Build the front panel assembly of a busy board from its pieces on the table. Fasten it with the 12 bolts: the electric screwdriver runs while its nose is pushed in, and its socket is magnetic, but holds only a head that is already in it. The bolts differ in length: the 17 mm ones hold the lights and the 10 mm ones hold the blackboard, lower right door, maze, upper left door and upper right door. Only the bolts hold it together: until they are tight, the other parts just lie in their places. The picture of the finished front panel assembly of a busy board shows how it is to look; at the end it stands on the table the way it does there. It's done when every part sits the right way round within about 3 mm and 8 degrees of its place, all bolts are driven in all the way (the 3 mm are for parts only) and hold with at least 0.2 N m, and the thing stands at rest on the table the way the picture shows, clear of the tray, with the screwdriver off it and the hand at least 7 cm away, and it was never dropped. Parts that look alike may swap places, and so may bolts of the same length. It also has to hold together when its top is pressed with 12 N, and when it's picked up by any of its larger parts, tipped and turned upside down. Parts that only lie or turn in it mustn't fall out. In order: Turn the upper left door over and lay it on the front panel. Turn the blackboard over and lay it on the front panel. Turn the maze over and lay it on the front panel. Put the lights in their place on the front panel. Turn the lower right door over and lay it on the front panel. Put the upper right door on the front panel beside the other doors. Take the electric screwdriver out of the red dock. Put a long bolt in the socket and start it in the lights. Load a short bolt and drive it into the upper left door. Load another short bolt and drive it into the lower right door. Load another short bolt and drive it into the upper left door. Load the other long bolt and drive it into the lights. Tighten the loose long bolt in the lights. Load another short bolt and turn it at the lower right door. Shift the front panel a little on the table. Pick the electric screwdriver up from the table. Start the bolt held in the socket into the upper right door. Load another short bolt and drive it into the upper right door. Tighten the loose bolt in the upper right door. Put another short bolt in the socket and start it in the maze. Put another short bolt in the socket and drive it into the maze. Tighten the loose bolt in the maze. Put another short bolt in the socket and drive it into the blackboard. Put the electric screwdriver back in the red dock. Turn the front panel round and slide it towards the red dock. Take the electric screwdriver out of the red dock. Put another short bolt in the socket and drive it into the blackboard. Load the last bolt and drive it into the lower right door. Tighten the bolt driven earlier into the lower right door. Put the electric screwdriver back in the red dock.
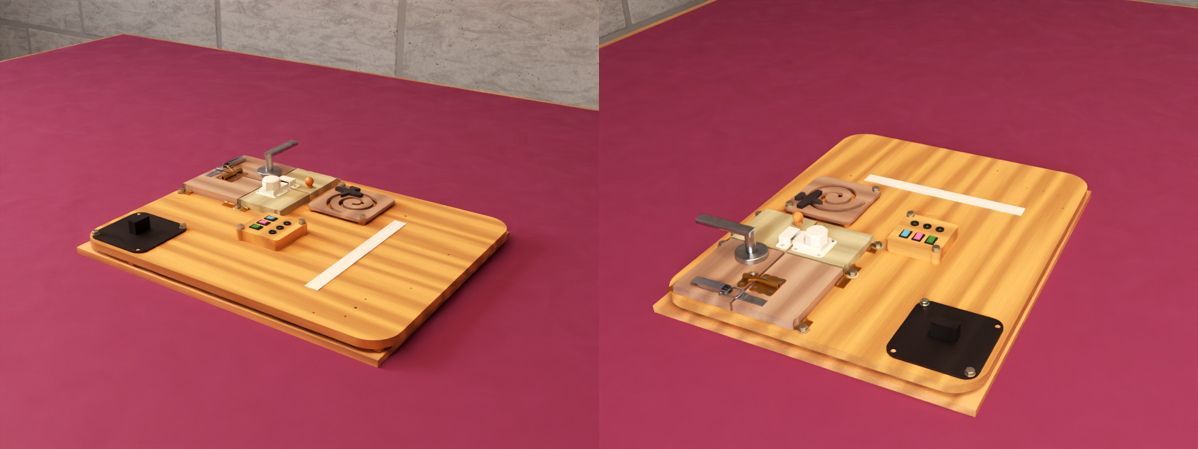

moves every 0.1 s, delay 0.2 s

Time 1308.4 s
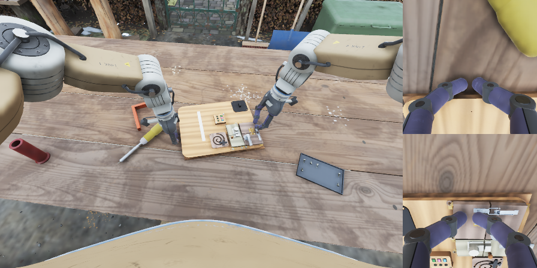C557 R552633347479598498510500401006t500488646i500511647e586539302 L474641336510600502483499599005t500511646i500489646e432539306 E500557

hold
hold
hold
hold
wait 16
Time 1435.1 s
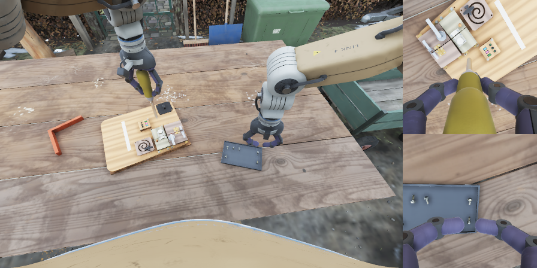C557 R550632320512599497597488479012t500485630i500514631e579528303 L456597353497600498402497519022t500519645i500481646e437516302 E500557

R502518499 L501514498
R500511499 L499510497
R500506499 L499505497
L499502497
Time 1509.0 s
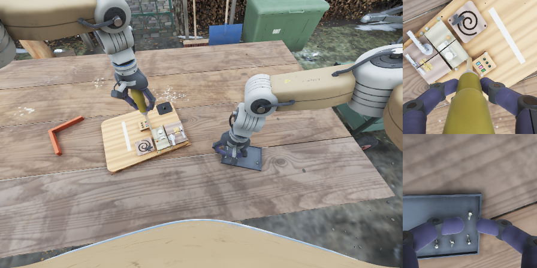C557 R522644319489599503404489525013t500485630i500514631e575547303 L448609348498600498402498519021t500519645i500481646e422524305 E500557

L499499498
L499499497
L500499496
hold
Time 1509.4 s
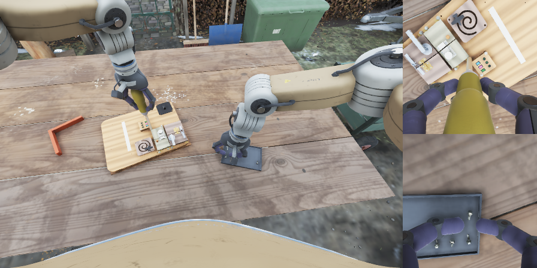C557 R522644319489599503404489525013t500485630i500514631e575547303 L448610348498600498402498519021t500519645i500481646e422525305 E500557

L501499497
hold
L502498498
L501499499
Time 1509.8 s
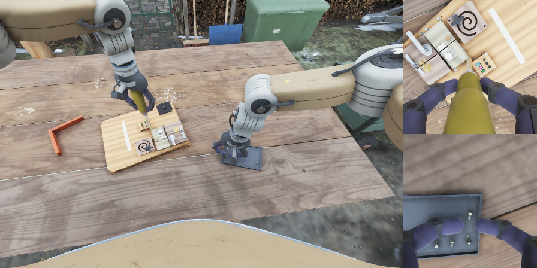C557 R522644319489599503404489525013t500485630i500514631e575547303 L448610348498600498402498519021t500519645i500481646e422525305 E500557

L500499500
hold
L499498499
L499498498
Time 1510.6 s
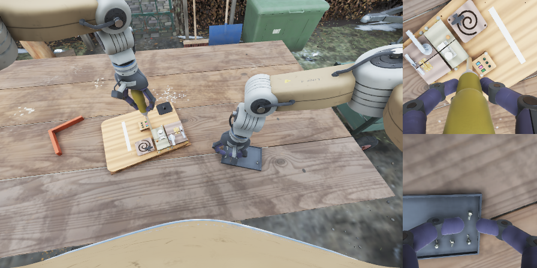C557 R522644319489599503404489525013t500485630i500514631e575547303 L448610348498600498402498519021t500519645i500481646e422525305 E500557

hold
hold
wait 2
Le503516502
Re498497500
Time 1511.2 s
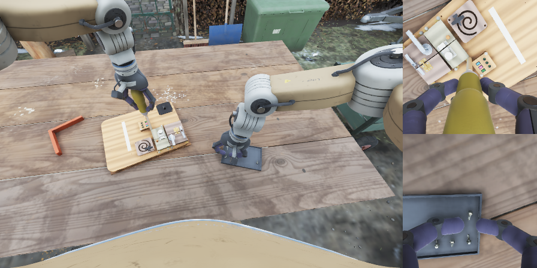C557 R522644319489599503404489525013t500485630i500514631e575547303 L448610348498600498402498519021t500519645i500481646e422525305 E500557

hold
L500499497500500500500
hold
L500499498
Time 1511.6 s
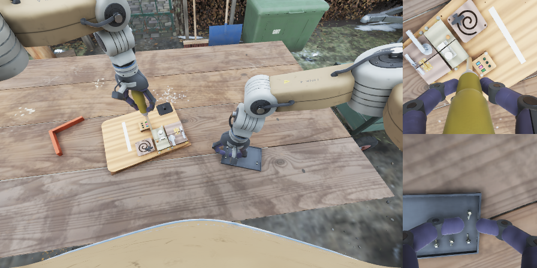C557 R522645319489599503404489525013t500485630i500514631e575547304 L448611348498600498402498519021t500519645i500481646e422529305 E500557

hold
L499498498
L499498497
L500499497
L501499497
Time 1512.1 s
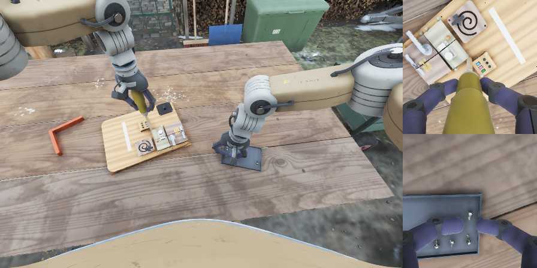C557 R522645319489599503404489525013t500485630i500514631e575547304 L448610348498600498402499520021t500519645i500481646e422529305 E500557

L501498497
L501498497
L501499498
L501499499
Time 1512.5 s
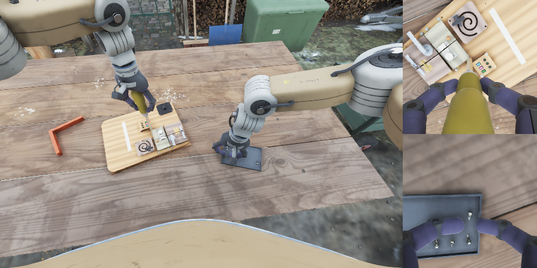C557 R522645319489599503404489525013t500485630i500514631e575547304 L448610347498600498402498519021t500519645i500481646e422529305 E500557

hold
L500498499
L499499499
L499499498
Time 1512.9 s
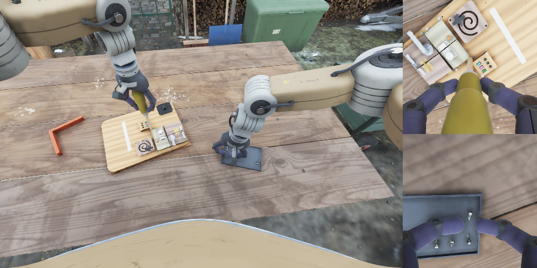C557 R522645319489599503404489525013t500485630i500514631e575547304 L448610348498600498402498520021t500519645i500481646e422529305 E500557

hold
L500498497
hold
hold
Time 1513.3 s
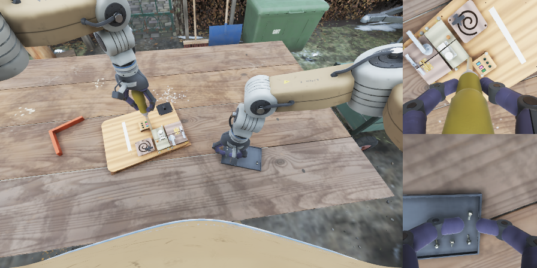C557 R522645319489599503404489525013t500485630i500514631e575547304 L448610348498600498402499520021t500519645i500481646e422529305 E500557

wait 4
L500499498
L500500498
L500501497
L500502497e503500500
L500502498
L500502498
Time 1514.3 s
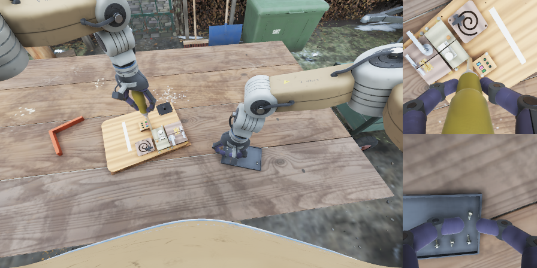C557 R522645319489599503404489525013t500485630i500514631e575547304 L448611348498600498402498519021t500519645i500481646e422529305 E500557

Le504499500
hold
hold
L500502498
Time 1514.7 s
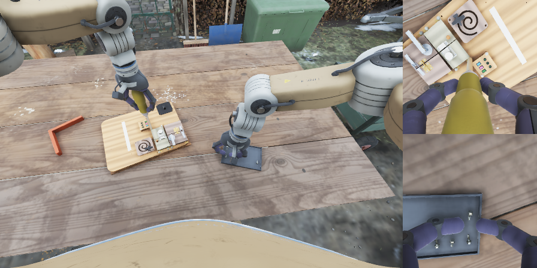C557 R522644319489599503404489525013t500485630i500514631e575546304 L448610348498600498402498519021t500519645i500481646e422527305 E500557

hold
hold
hold
hold
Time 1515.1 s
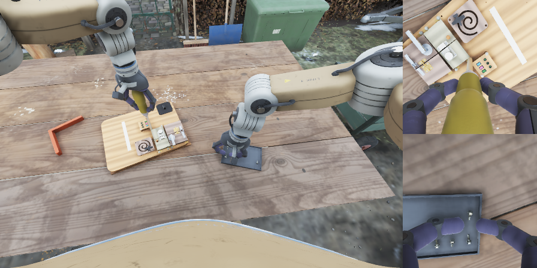C557 R522644319489599503404489525013t500485630i500514631e575546304 L448610348498600498402498519021t500519645i500481646e422527305 E500557

hold
hold
hold
hold
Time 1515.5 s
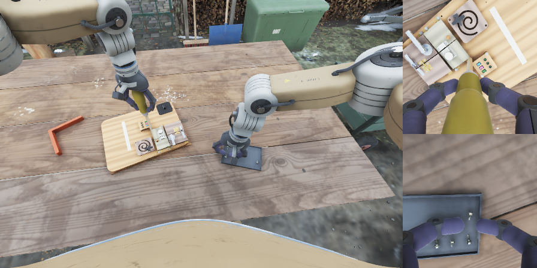C557 R522644319489599503404489525013t500485630i500514631e575546304 L448611348498600498402498519021t500519645i500481646e422527305 E500557

hold
L500500497
L500499498
L500498498e504496500
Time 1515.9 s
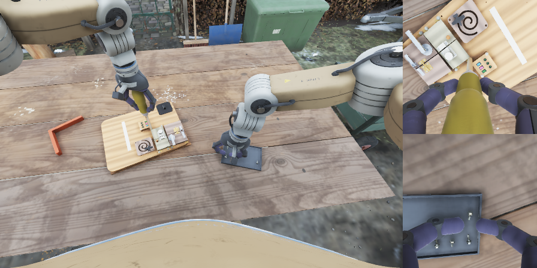C557 R522644319489599503404489525013t500485630i500514631e575546304 L448611348498600498402498519021t500519645i500481646e422527305 E500557

L500497498
hold
hold
hold
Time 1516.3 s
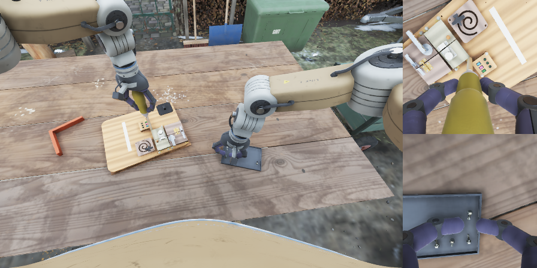C557 R522645319489599503404489525013t500485630i500514631e575547304 L448611348498600498402498519021t500519645i500481646e422526305 E500557

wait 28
L500499497
L500502497
L500505498
L500507498
L499507498
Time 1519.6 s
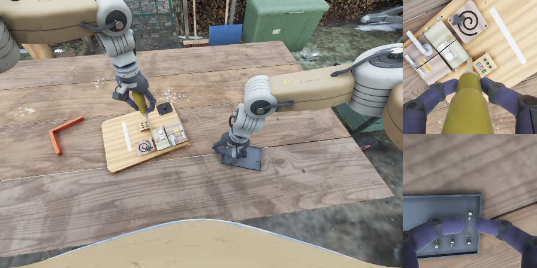C557 R522645319489599503404489525013t500485630i500514631e575547304 L448611348498600498402498519021t500519645i500481646e422526305 E500557

L499508497
L499509497
L499510497t500471485i500542475
L499511497
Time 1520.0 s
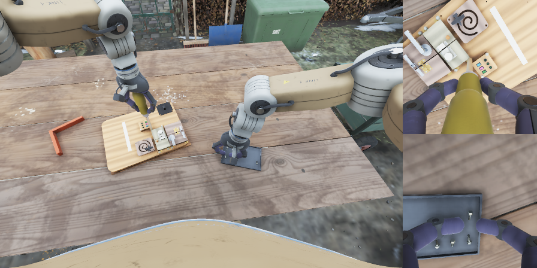C557 R522645319489599503404489525013t500485630i500514631e574547304 L448612348498600498402498519021t500518645i500481645e422527306 E500557

L499511497
L499511497
L499512497
hold
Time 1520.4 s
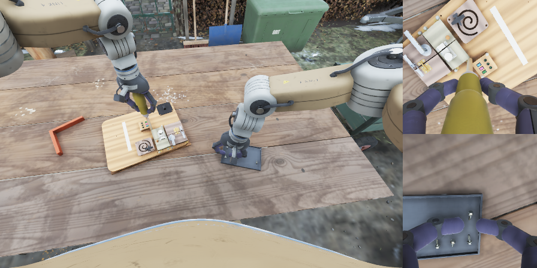C557 R522645320489599503404488525013t500485630i500514631e574547304 L448613348498600498402498519021t500518645i500481645e422527306 E500557

hold
hold
hold
L499512497
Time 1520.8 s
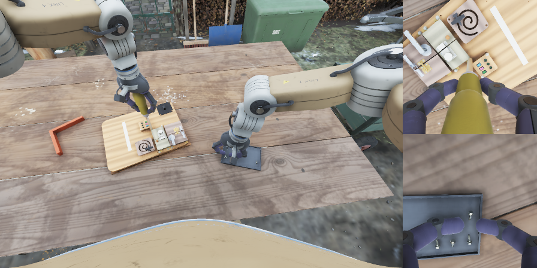C557 R522645320489599503404488525013t500485630i500514631e574547304 L448613349498600498402498519021t500518644i500481645e422527306 E500557

hold
hold
hold
hold
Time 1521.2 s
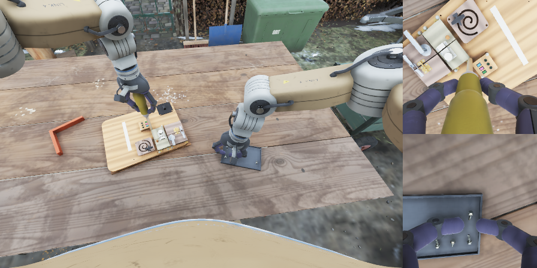C557 R522645320489599503404488525013t500485630i500514631e574547304 L448613349498600498402498519021t500518644i500481645e422528306 E500557

L499511498
hold
hold
hold
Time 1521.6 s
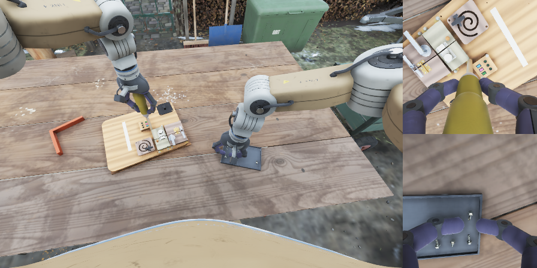C557 R522645320489599503404488525013t500485630i500514631e574547305 L448613348498600498402498518021t500518644i500480645e423528306 E500557

Le499522502
hold
hold
hold
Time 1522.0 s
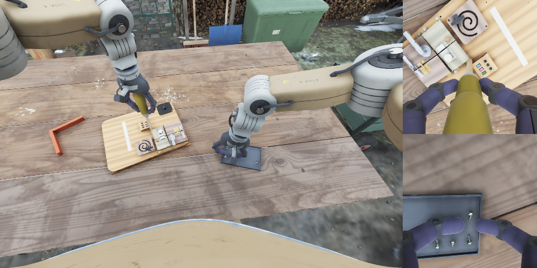C557 R522645320489599503404488525013t500485630i500514631e574547305 L448613348498600498402498519021t500518644i500481645e422530306 E500557

hold
hold
hold
hold
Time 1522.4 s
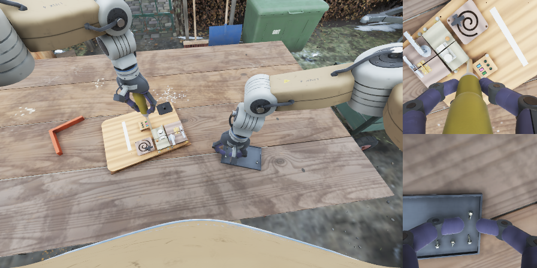C557 R522644320489599503404488525013t500485630i500514631e574547304 L448613348498600498402498519021t500518644i500480645e422531307 E500557

hold
hold
hold
hold
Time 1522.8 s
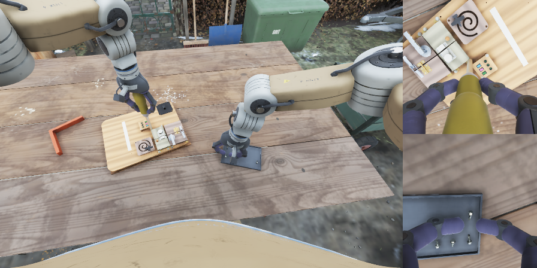C557 R522644320489599503404488525013t500485630i500514631e574547304 L448613348498600498402498519021t500518644i500480645e422531306 E500557

hold
hold
hold
hold
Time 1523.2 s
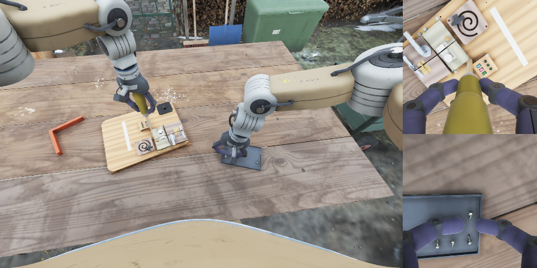C557 R522644320489599503404488525013t500485630i500514631e574547304 L448613348498600498402498519021t500518644i500480645e422531306 E500557

hold
hold
hold
hold
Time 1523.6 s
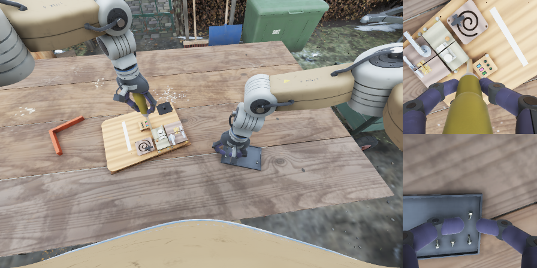C557 R522644320489599503404488525013t500485630i500514631e574547304 L448613348498600498402498519021t500518644i500480645e422531306 E500557

hold
hold
hold
hold
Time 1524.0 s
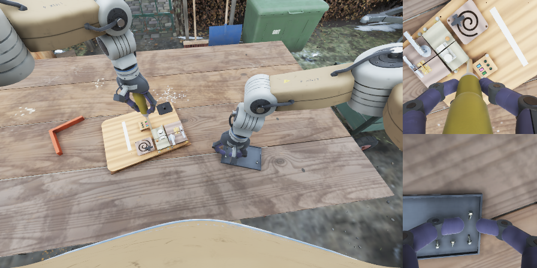C557 R522644320489599503404488525013t500485630i500514631e574547304 L448613348498600498402498519021t500518644i500480645e422531306 E500557

hold
hold
hold
L500506498
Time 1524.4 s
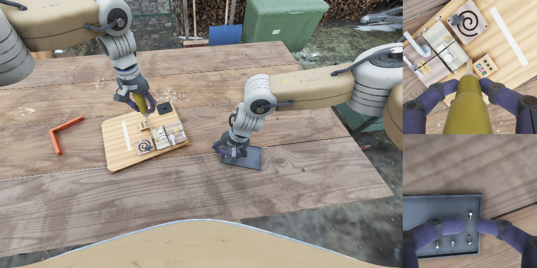C557 R522644320489599503404488525013t500485630i500514631e574547304 L448613348498600498402498519021t500518644i500480645e422531306 E500557

L500498498e499496500
L500496498
L500497497
hold
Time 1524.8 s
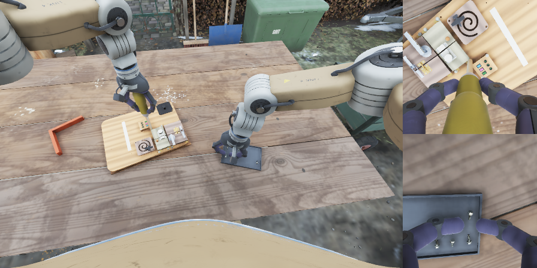C557 R522644319489599503404489525013t500485630i500514631e575546304 L448612348498600497402498519021t500518644i500480646e422529306 E500557

hold
hold
hold
hold
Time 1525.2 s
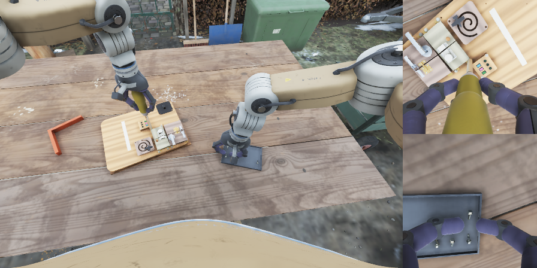C557 R522643319489599503404489525013t500485630i500514631e575546304 L448610347498600497402498519021t500518644i500480646e422528305 E500557

hold
Li500542475
Lt500477490i500535482
Lt500483494i500527489
